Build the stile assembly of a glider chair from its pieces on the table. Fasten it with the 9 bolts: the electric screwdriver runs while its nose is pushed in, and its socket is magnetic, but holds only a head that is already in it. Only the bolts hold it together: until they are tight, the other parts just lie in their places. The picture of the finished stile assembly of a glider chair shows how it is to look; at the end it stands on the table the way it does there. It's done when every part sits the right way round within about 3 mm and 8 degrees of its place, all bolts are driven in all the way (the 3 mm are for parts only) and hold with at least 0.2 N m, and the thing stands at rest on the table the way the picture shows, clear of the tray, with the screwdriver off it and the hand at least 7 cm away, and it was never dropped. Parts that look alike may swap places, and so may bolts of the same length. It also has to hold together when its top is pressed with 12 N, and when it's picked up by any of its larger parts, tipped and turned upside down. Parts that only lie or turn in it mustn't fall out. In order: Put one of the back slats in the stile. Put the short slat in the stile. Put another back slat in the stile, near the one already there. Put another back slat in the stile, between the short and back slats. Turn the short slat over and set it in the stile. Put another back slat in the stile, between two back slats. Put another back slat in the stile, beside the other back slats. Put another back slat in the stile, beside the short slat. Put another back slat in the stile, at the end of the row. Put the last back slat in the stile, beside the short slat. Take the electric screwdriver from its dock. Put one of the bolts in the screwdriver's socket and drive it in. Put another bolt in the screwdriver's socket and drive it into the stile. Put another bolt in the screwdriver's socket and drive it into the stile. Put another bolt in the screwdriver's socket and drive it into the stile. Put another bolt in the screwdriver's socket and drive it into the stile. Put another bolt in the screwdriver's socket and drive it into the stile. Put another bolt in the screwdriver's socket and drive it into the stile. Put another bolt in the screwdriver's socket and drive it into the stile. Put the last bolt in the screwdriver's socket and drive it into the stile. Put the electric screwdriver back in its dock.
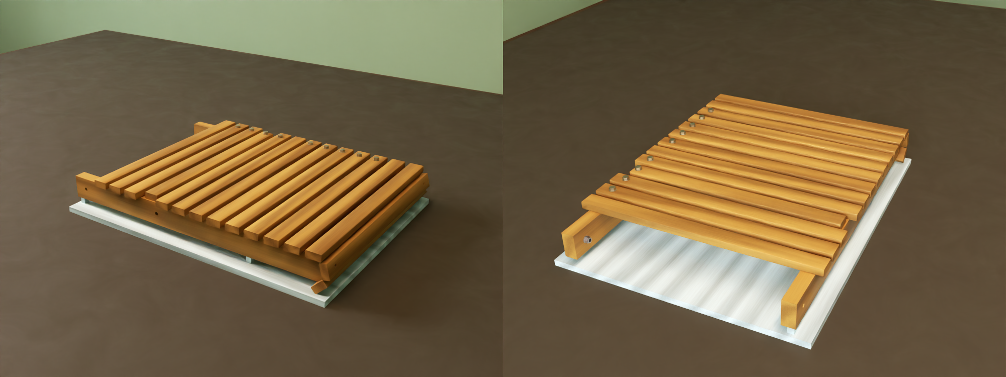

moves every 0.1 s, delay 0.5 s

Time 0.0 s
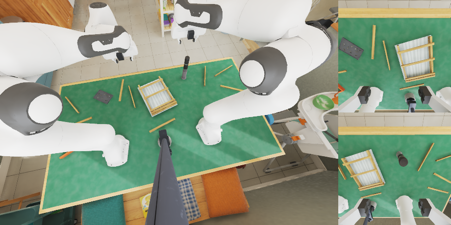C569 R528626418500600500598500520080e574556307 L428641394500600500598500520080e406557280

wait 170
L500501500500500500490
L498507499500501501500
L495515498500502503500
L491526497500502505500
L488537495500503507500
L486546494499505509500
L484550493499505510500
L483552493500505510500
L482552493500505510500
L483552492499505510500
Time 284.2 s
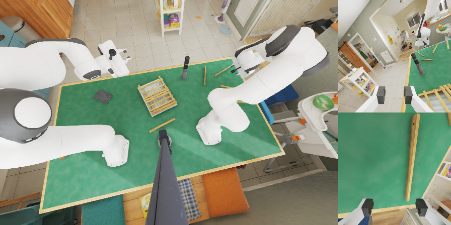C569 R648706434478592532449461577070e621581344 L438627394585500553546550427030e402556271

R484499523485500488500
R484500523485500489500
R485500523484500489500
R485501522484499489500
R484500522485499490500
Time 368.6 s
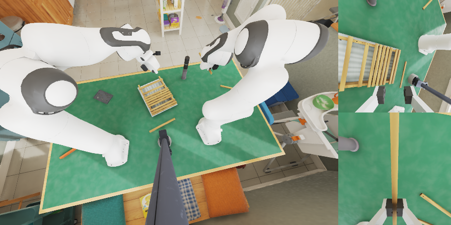C569 R582682418492600505590505543006e578558323 L477651386553579471556441441030e410562299

R488475504504482502500 L508463525486495489500
R488476504504482501500 L510472520488496491500
R486477504504482501500 L513483511491498493500
R485478503504482501500 L515494503495499496500
R485479503505481501500 L512501498498499498500
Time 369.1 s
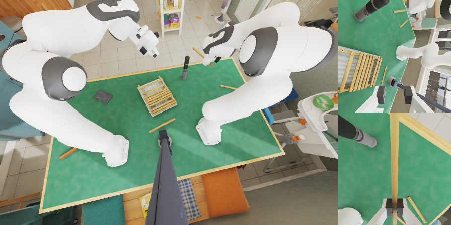C569 R577668421487599509570503572006e578557314 L481629400571558461546419463030e410568311

R484479503505481501500 L508504496
R482480503505482501500
R481480503505482501500
R480482503506482501500
R479482503506482501500
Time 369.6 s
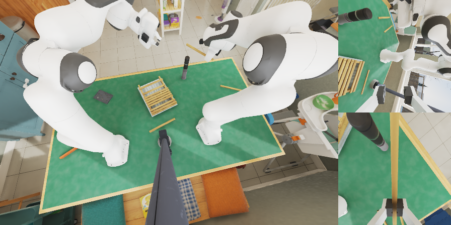C569 R570655422482598511541497591006e579557308 L487618407579543457537410479030e412572317

R478483502506482500500
R477484502506482500500
R476485501506483500500
R475485501506483501500
R474485501507482501500
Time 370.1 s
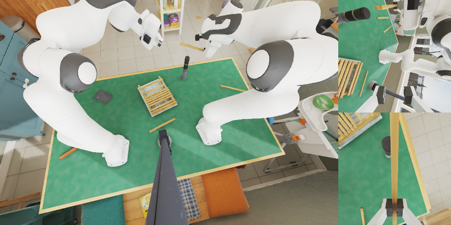C569 R560645424477596514508488599006e581557304 L488619406580542457537409479030e412572317

R472487501507482500500
R471488501507482499500e496500501
R470488501507483500500
R469489501507483500500
R468490500508483500500
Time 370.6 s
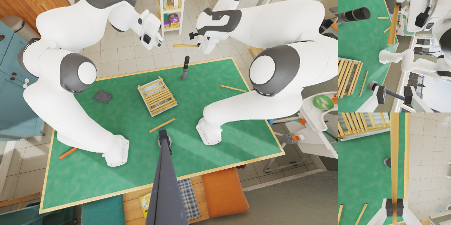C569 R547637425472594516475476594006e581557303 L488619406580542457537409479030e412572317

R467491499508482499500
R467490499508483499500
R467491499508483499500
R469492499507485500500
R474494500506488500500
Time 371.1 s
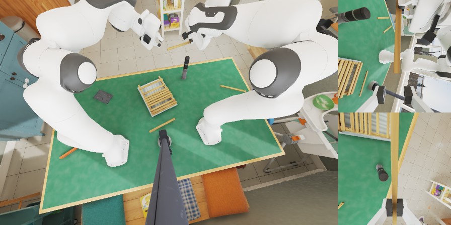C569 R531630425467593519446465576006e580557304 L488619406580542457537409479030e412572317

R481496500504491500500
R487498500503494500500
R493498500502497500500
hold
R500500500500499500500
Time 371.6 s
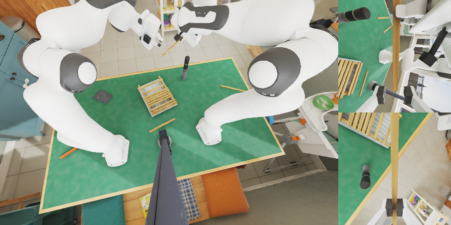C569 R514626425463590521425457551006e578556307 L488619406580542457537409479030e412572317

hold
hold
hold
hold
hold
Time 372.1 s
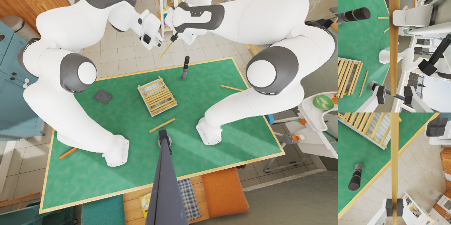C569 R509625425461590522421456543006e578556308 L488619406580542457537409479030e412572317

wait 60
L503502499500500500495
L507505497
L512508494501500500500
L515509492
L515508492501499500500
L511507494501499500500
L508505496
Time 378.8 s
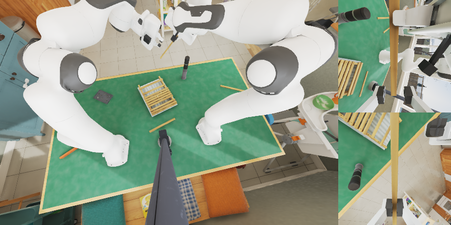C569 R509625425461590521421456543006e578556308 L490620405580542457537409479025e412572317

L507504496
L505502497
L502501499
hold
L500500500500500500475
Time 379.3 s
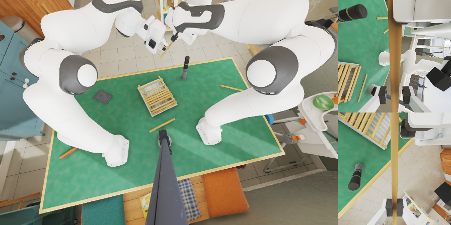C569 R509625425461590521421456543006e578556308 L496624402580543458537410478025e414571315

hold
hold
hold
hold
hold
hold
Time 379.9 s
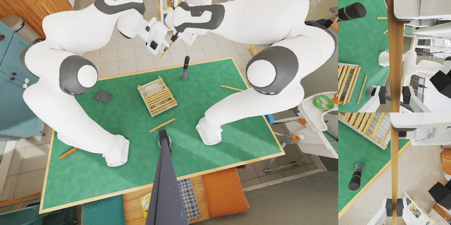C569 R509625425461590521421456543006e578556308 L498625401580543458537410478025e414571315

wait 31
R500500500500500500516
hold
hold
hold
hold
hold
R501498499
R503493498
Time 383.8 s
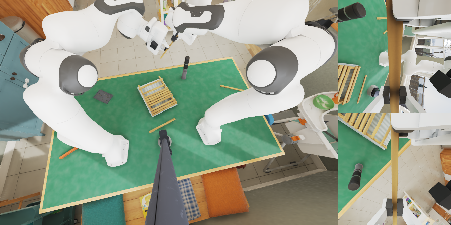C569 R509625425461590521421456543015e578556308 L498625401580543458537410478014e414571315

R506486497500500500540
R512482495499501500540
R519483494498502500540
R529496494495505500539
R537511494492508500500 L500501500
R544522495490509499500 L499505497502501501500
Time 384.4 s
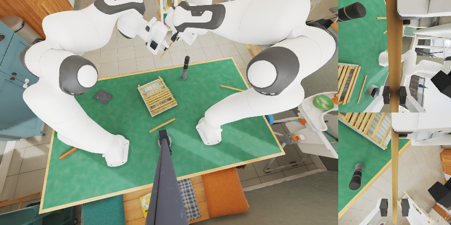C569 R510623424461590521421456543022e579557306 L498625401580543458537410478014e414571315

R546526496490510499500 L497511492504501503500
R547529497490511499500 L494519485507502506500
R546528496490511499500 L492526481510503508500
R546528496490511498500 L492531477512504510500
R547528496490511498500 L491535474514505512500
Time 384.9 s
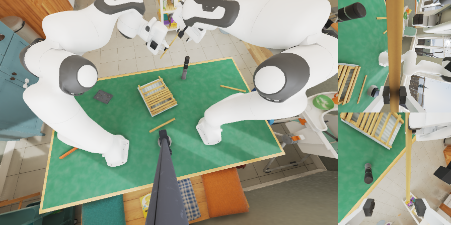C569 R524621421463591517425460553070e583557301 L498625401580543458537410478014e414571315

R546529496490511498500 L490537473514505513500
R546529496490511497500 L489537473513505513500
R546528495491511497500 L488536473513506513500
R547528495491511497500 L489536472513507513500
R547527496491511496500 L490537472512507513500
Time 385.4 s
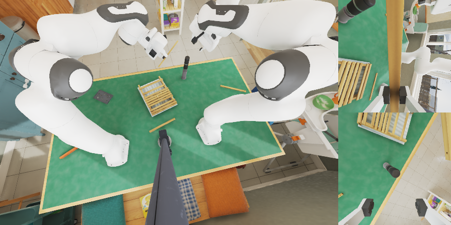C569 R549636419467594507437473573070e584557301 L494638392572559463546420461014e414565305

R547528496491511496500 L490537472512507513500
R547527497491511496500 L490536473512507513500
R547528497491511495500 L489536473511507514500
R546528496491511495500 L489537472511508514500
R547528495492511495500 L490537473511508514500
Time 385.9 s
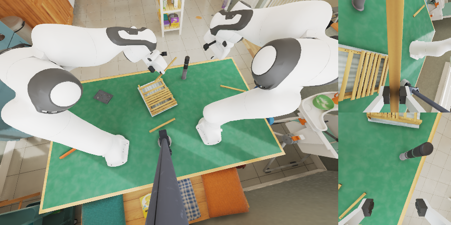C569 R574651416471596496453489588070e583557308 L488658377552581473556444439014e413561295

R547528496492511494500 L490537473510508514500
R546528496492511494500 L489536473509508514500
R546529496492512494500 L490534475507507513500
R547529495492512494500 L491531479506506511500
R547528495493511494500 L494528485505505508500
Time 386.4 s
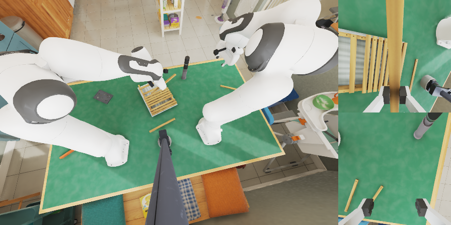C569 R599666414476596486473508596070e583558322 L482677363528595486556473422014e415560290

R547527496493510493500 L496526490503503505500
R547528496493511493500 L498524495
R546529497493511493500 L499523498
R545527496493510493500 L500519499
R541525497494509493500 L500514499
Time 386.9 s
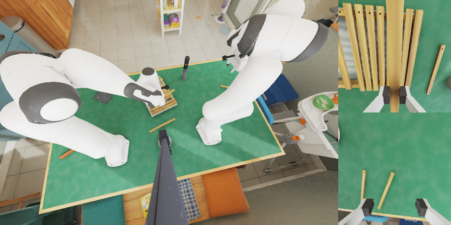C569 R624681412482595475495524597070e585564341 L477695350504600499548497413014e419562294

R532525498496507494500 L500507500
R520525498497505496500
R508521499
R502515500
R499508501
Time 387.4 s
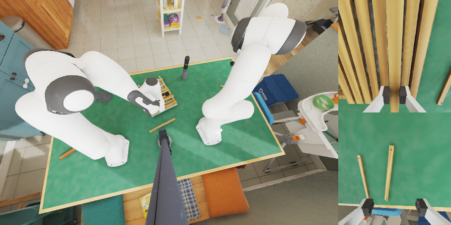C569 R649696410487593466517536592070e590577359 L476707348501600500547500412014e425566301

hold
hold
hold
hold
hold
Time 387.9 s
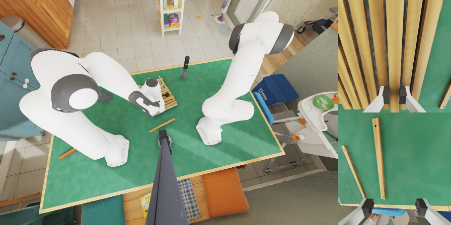C569 R656707409489592463525539589070e593583366 L476708348501600500547500412014e425567302

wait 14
L500501500
L500503501501501500500
L501505501
L501505500501501500500
L500504500
hold
L500500500
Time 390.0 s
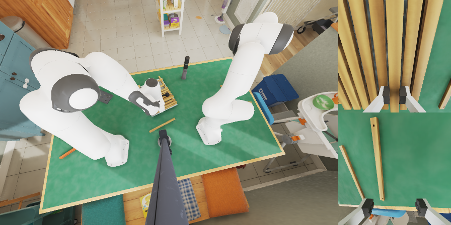C569 R656707409489592463525539589070e593583366 L476709348501600501547500412014e426567302

hold
hold
hold
hold
hold
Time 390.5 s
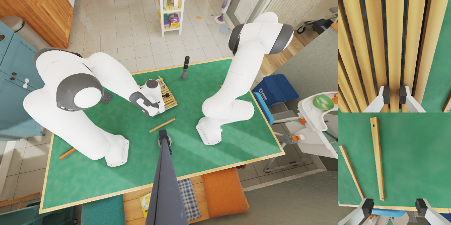C569 R656707409489592463525539589070e593583366 L476710348501600502546501411014e427568303

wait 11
L500500500500500500514
L500500500500500500505
hold
hold
hold
hold
L500498500
L500495500
L499490500500500500515
L498486499
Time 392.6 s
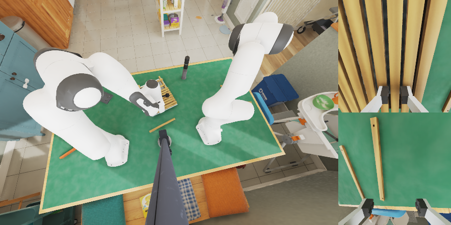C569 R656707409489592463525539589070e593583366 L476710348501600502546501411019e427568303

L498481499
L497478498
L497478498
L497483498
L498489499
hold
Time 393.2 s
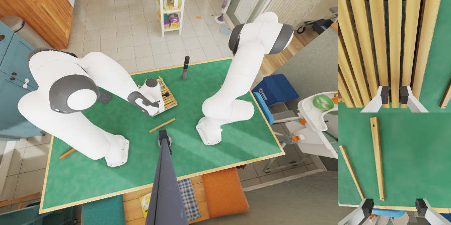C569 R656707409489592463525539589070e593583366 L476705348501600502546501411019e423565299

hold
L500500500
hold
hold
hold
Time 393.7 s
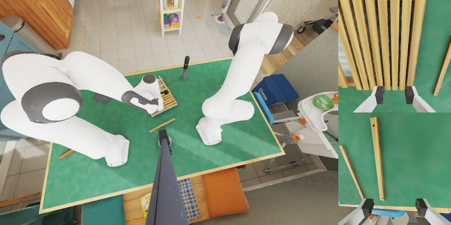C569 R656707409489592463525539589070e593583366 L474696347501600502546501411034e418561292

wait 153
R500500500500500500460
R499500497502500499460
R496501493505500499460
R493503488509500498472
R489505483512500496500
R487505479515501495500
R485505477517501496500
R487508478516501496500
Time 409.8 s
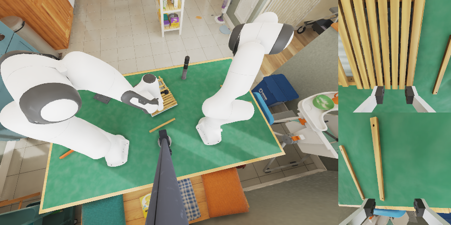C569 R656707408490593465525537590050e593581364 L474696347501600502546501411034e418561292

R489511482513500496500
R492515487508500498500
R496519492504500499500
R498520496
R499516499
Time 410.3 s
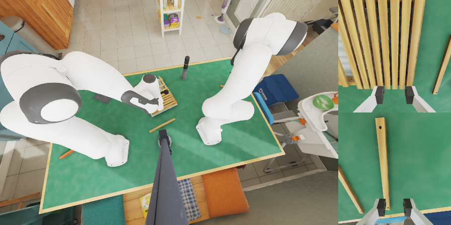C569 R650709398496599490527511596029e592572353 L474696347501600501546501411034e418561292

R501510501
R500508500
R500505500
R500502500
hold
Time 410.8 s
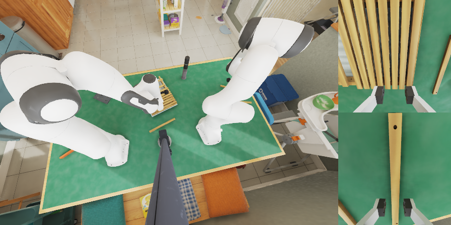C569 R647718393500600501528499596029e597575355 L474696347501600502546501411034e418561292

R500499501500500500471
hold
R500500500
hold
hold
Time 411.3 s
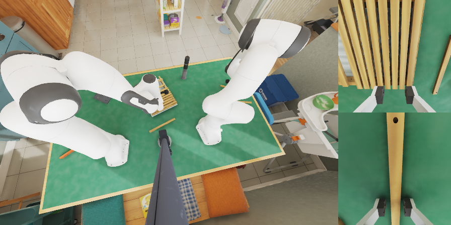C569 R647721393500600500528500596029e598576356 L474696347501600502546501411034e418561292

hold
hold
hold
hold
hold
hold
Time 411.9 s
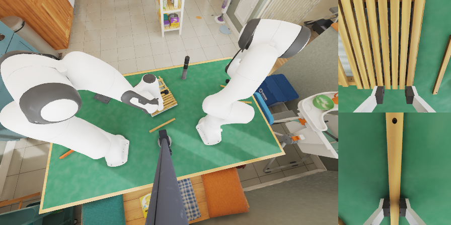C569 R647721393500600500528500596015e598576356 L474696347501600502546501411034e418561292

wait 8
R500499500 L500500500500500500496
R500493500 L500497503499500498500
R500486501 L501492507498500496500
R499479501 L502486513496499492500
R496475501500501501500 L503482518494499489500
R489474505501503503500 L503478522492499487500
R479475510502505506500 L504475524491499485500
R468476514504508509500 L504473525491499484500
R460475518505510512500 L504472526491499484500
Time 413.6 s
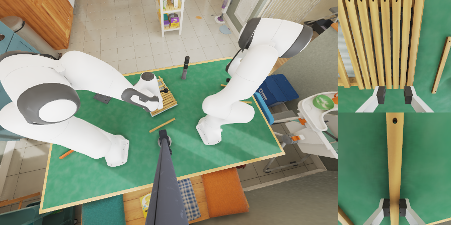C569 R647716393500600500528500596015e595573353 L475693350507600498546495411030e417561291

R455474520505510514500 L504472526491499484500
R454474520504510514500 L503474526491499484500
R453474518504511515500 L503474526491499484500
R452474516504511515500 L503473526491500484500
R452473515504510515500 L502472526490499484500
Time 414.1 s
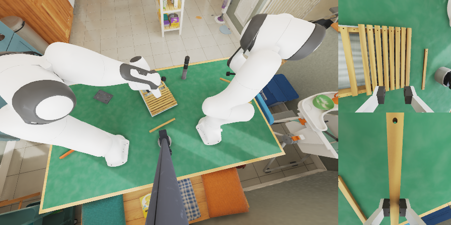C569 R634702399488599507539498592015e589564340 L477680363534592483542469415030e413560291

R451472515503510516500 L502473526490499484500
R451472513502510517500 L503474526490499484500
R451472512502510517500 L503474526490500484500
R452472510501509517500 L503473526490500484500
R452472509501509517500 L502473526490499484500e500513524
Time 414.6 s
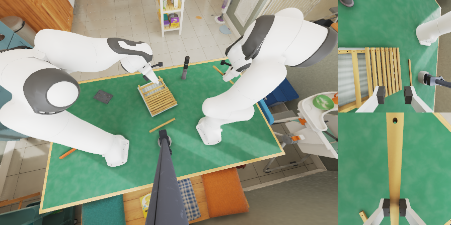C569 R609688408466592519557504582015e584559327 L479665376559575469530444422030e411562299

R453471508501509517500 L502474526490499484500
R453471506500508517500 L502474526490500484500
R452472504500508518500 L502473526489500484500
R451472504500508518500 L502473525489500484500
R450471503499507518500 L502474525490500484500
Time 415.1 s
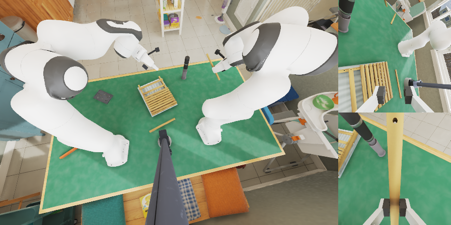C569 R583673414445578530568521571015e581557315 L481650390578548459511426434030e410567311

R451471501498506518500e504501484 L502476523490500485500
R451472498498506519500 L507481516492500488500
R452472497498506519500 L513487508494500491500
R452471497498505518500 L515494500496500495500
R452471496498504518500 L512500496
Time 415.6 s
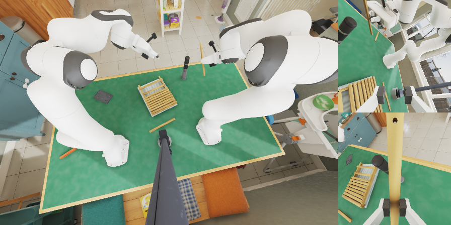C569 R557658417429558539568543560015e579557305 L482635404587516453488416448030e409577324

R452471494498503519500 L508500496
R453472492498503519500
R454473491497503518500
R456474491497502517500
R461477491498501515500
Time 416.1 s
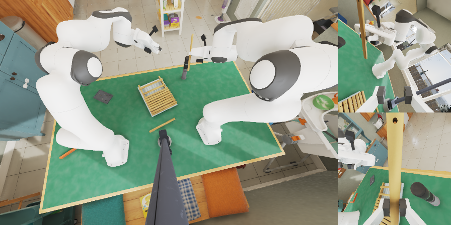C569 R532643416417534545555567550015e581557298 L487628408588500452476414456030e409581329

R469481492499501512500
R478486494499501509500
R485491496499500506500
R493496498
R498499499500500501500
